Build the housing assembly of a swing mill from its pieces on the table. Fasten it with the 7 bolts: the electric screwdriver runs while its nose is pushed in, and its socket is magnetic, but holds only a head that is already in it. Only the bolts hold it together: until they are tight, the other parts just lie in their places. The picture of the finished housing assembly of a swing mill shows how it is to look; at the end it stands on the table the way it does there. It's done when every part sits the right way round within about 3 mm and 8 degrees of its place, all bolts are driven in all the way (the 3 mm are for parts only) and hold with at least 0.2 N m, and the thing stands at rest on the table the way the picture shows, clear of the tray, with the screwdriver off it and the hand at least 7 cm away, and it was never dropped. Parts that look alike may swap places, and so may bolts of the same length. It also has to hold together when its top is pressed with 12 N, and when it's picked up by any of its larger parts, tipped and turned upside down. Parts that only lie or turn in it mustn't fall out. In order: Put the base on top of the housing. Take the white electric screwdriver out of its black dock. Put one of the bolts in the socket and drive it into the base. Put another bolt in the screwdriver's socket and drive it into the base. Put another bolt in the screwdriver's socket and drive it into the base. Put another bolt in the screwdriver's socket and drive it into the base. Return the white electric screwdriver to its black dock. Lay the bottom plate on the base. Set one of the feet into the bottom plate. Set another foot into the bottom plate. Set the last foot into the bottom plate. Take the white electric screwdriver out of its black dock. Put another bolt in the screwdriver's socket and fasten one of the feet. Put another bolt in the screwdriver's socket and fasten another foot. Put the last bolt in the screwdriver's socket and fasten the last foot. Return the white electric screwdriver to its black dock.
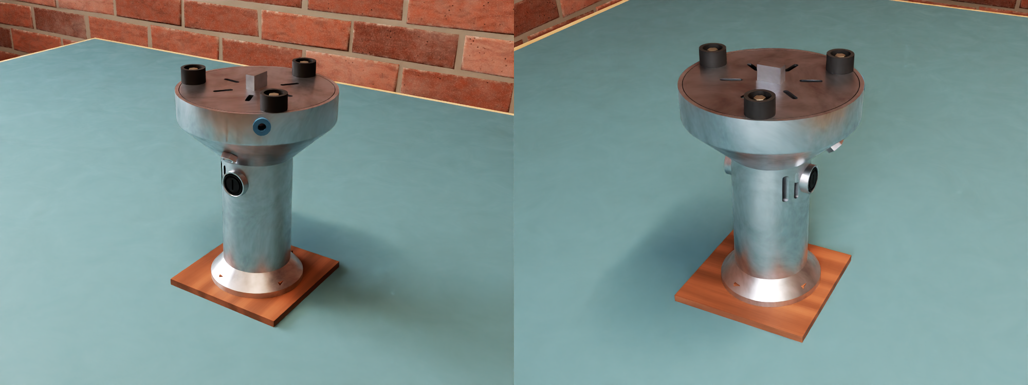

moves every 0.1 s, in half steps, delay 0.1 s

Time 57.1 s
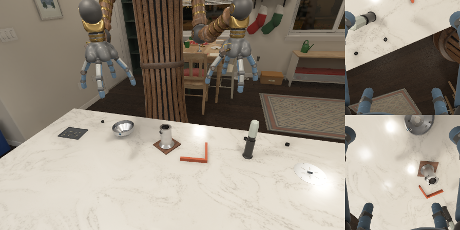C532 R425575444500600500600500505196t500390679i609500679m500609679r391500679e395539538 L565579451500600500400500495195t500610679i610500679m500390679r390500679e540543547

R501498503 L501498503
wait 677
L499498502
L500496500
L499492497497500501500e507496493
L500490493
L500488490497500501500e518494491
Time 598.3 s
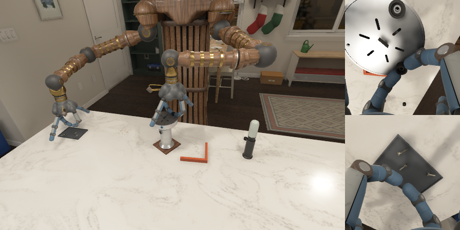C532 R342653477500600500405500530009t500486663i645500658m500514662r354500657e349573581 L496623450500600500432500573016t500517662i638500664m500482662r367500668e600555460

hold
hold
hold
Lm499502499
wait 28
Lt500499500m500501500r498500499
Lt500501500m500499500r499500500
hold
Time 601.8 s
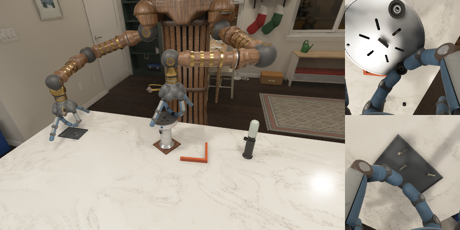C532 R342653477500600500405500530009t500486663i645500658m500514662r354500657e349573581 L496623450500600500432500573016t500517662i638500664m500482662r367500668e600555460

L503500502t500502500m500498500
Lt500503500m500497500
Lt500505500m500495500
Lt500507501i504500497m500493501r493500495
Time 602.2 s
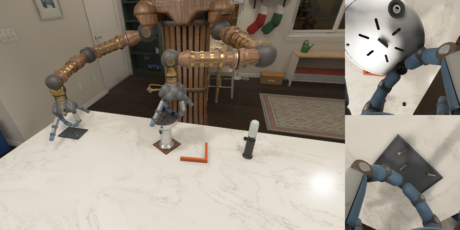C532 R342653477500600500405500530009t500486663i645500658m500514662r354500657e349573581 L496623450500600500432500573019t500519662i638500664m500481662r367500669e600555460

Lt500506501i506500495m500494501
Lt500505501m500495501
Li505500495m500496501r495500496
L502492501i503500497r495500496
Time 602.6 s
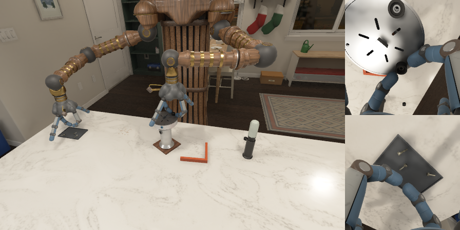C532 R342653477500600500405500530009t500486663i645500658m500514662r354500657e349573581 L496623450500600500432500573032t500526662i642500661m500475662r363500666e600555460

L504478501t500501501i503500497m500498501r495500496
L512458501t500499500m500501500r495500496
L522444500t500498500m500503500r495500495e514470500
L548454501t500498500i505500496
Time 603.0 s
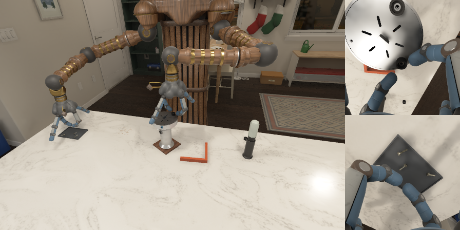C532 R342653477500600500405500530009t500486663i645500658m500514662r354500657e349573581 L497620450500600500432500573036t500527663i642500661m500472663r359500662e601553460

L580478504500502500500r496500496
L601502504500504500500t500499500i503500497r497500497e589504530
L608516502r497500497
L608524499501502498500
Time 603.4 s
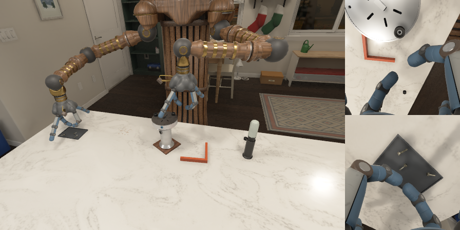C532 R342653477500600500405500530009t500486663i645500658m500514662r354500657e349573581 L512613450500600499433500575031t500525663i646500658m500475663r359500662e616551465

L607526496501502498500r497500497e588514549
L605528495500502500500r494500495
L605528500500502500500
L605528500501504498500r495500496e577512558
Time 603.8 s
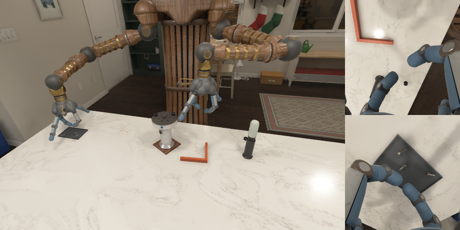C532 R342653477500600500405500530009t500486663i645500658m500514662r354500657e350572581 L535619449500600499435500576030t500525663i646500657m500475663r360500663e637554476

L605522500r497500497
L605520500501502498500
L604520501500502500500e567504568
L604518504500502500500
